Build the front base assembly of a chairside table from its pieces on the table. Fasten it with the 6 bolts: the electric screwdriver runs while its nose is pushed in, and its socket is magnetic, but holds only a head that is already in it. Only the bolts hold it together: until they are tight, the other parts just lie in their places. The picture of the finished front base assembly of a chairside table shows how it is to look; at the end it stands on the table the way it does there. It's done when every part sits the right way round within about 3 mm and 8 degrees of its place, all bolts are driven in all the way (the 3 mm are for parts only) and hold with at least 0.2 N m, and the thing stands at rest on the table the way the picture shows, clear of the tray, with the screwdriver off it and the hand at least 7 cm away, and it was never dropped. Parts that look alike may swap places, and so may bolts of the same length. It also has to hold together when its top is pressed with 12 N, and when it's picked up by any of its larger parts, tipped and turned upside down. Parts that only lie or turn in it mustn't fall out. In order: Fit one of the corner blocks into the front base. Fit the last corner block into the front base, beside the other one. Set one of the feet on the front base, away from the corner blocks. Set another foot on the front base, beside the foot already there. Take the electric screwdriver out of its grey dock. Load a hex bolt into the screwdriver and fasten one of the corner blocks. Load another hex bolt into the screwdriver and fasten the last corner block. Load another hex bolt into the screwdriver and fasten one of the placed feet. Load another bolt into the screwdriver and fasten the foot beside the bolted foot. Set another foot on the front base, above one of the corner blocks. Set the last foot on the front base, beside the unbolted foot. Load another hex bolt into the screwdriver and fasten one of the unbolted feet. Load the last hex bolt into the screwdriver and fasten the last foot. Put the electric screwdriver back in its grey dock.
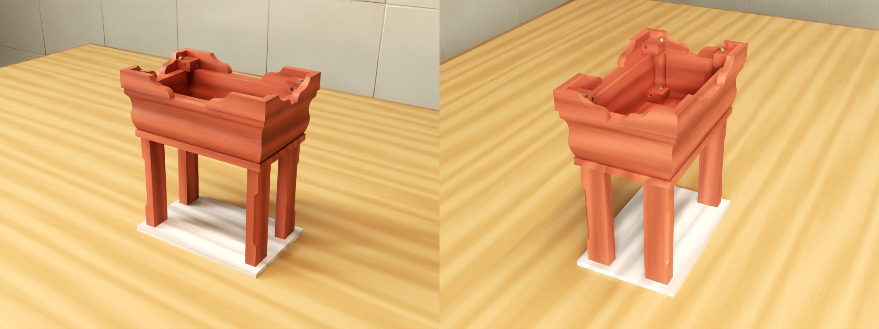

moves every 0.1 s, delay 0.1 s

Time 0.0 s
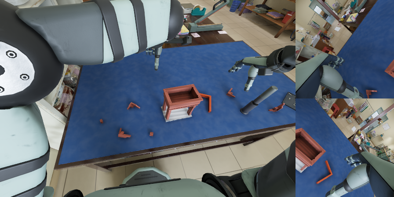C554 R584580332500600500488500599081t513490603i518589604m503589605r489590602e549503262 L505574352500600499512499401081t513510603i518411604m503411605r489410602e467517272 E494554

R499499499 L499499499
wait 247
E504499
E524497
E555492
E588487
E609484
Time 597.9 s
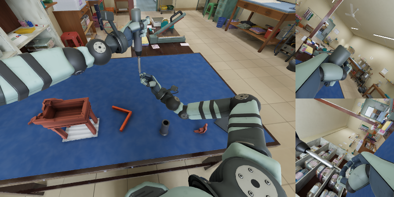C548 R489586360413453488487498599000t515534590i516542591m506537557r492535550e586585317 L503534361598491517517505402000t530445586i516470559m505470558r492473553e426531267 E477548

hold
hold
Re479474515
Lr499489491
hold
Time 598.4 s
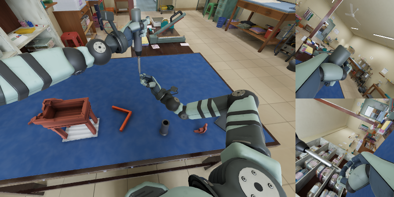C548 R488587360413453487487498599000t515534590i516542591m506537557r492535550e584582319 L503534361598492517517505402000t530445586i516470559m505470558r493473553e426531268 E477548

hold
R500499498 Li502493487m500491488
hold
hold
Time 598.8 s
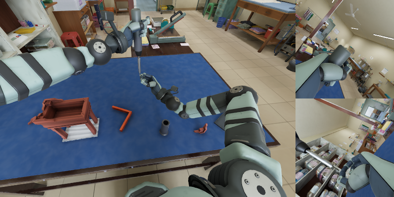C548 R489586360413453488487498599000t515534590i516542591m506537557r492535550e582579321 L503534361598492517517505402000t530445586i517470559m505470558r493473553e426531268 E477548

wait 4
Lr498489491
hold
hold
hold
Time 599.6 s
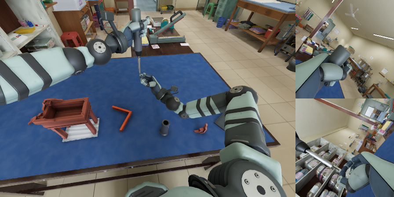C548 R489586360413453488487498599000t515534590i516542591m506537557r492535550e582579321 L503534361598492517517505402000t530445586i517470559m505470558r492473553e426531267 E477548

Lr499489491
Li501493487
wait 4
Lr500489491
hold
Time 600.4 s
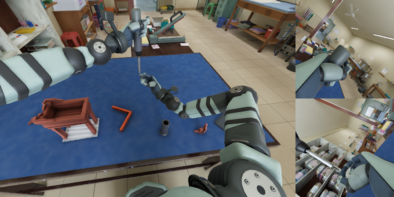C548 R489586360413453488487498599000t515534590i516542591m506537557r492535550e582579321 L503534361598492517517505402000t530445586i516470559m505470558r493473553e426531267 E477548

hold
hold
hold
Lr499489491
Lt498496497
hold
Li502493487
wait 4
Lt499497498
hold
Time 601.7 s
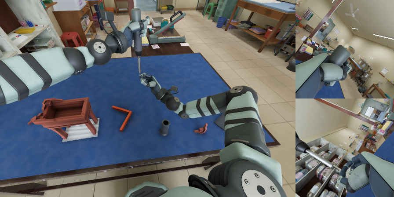C548 R489586360413453488487498599000t515534590i516542591m506537557r492535550e582579321 L503534361598492517517505402000t530445585i517470559m505470558r493473553e426531267 E477548

Lm499491488
Lt498497499
Lr498489491
Lm500491488
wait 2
Li501493487
Lm501491488
hold
Lt499496498r500489491
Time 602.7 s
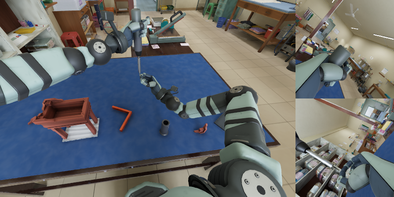C548 R489586360413453488487498599000t515534590i516542591m506537557r492535550e582579321 L503534361598492517517505402000t530445586i516470559m505470558r492473553e426531267 E477548

hold
hold
hold
hold
hold
Lt499496497
Li502493487
Lr499489491
hold
hold
Lm500491488
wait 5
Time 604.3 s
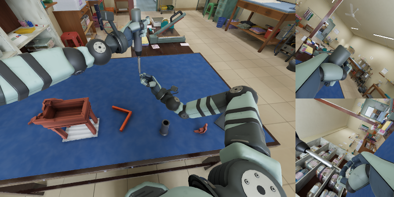C548 R489586360413453488487498599000t515534590i516542591m506537557r492535550e582579321 L503534361598492517517505402000t530445585i517470559m505470558r493473553e426531267 E477548

hold
hold
hold
Li501493487
Lr498489491
hold
hold
hold
Lt498497498r499489491
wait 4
Lr500489491
hold
hold
Li502493487
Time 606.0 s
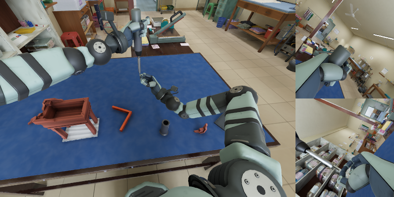C548 R489586360413453488487498599000t515534590i516542591m506537557r492535550e582579321 L503534361598492517517505402000t530445585i516470559m505470558r493473553e426531267 E477548

hold
hold
hold
Lr499489491
Lt499496498
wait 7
Lm499491488
Li501493487
hold
Lm500491488r498489491
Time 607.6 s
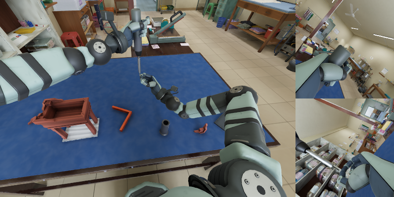C548 R489586360413453488487498599000t515534590i516542591m506537557r492535550e582579321 L503534361598492517517505402000t530445585i516470559m504470558r492473553e426531267 E477548

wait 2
R502502499 L499495497r499489491
R506506499 L497491497m501491488
R509511499 L492487495
R508516500501500499500 L485483493
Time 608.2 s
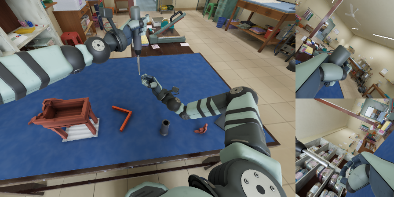C548 R491589360413453488487498599000t515534590i516542591m506537557r492535550e582579321 L502532361598492517517505402000t530445586i516470559m504470558r492473553e426531267 E477548

R494514499502501494500 L475482490
R475507496503501489500 L467484489i502493487
R461501494504501486500 L462487488r500489491
R453499494504502484500 L459490488
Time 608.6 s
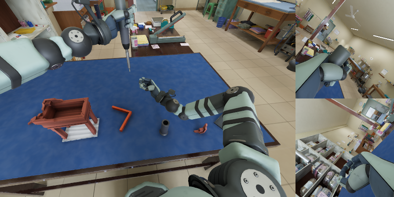C548 R485594360408463487488495599000t515534590i516542591m506537557r492535550e580580322 L490525357598491517517505402000t530445586i517470559m505470558r492473553e420528261 E477548

R452499494504502484500 L459493488
R453498495504502484500 L459494487
R453496495504502484500 L458497486500500501500
R452494494504502484500 L457498485
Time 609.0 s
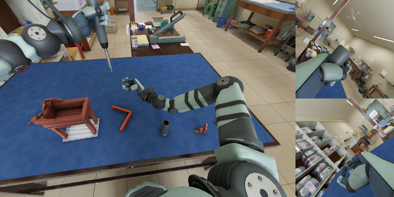C548 R464595358402487488489492599000t515534590i516542591m506537557r492535550e569572326 L472523352598491517518505402000t530445585i517470559m505470558r493473553e410528253 E477548

R452494493503502485500 L457499486r499489491
R452495493503502485500 L458500488
R452495493504501485500 L459503489m500491488
R452495494504501486500e459481497 L459505488
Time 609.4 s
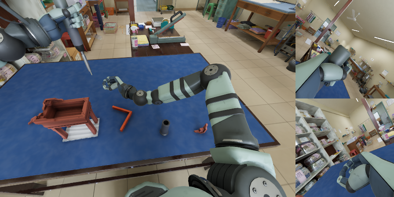C548 R442593355401510491490489599000t515534590i516542591m506537557r492535550e554561328 L454523347598492517518505402000t530445585i517470559m505470558r493473553e400531245 E477548

R453496494503502486500 L459507487
R454497493503502486500 L460507486
R454498492503502487500 L461509487i501493487
R453499492503502488500 L462510489
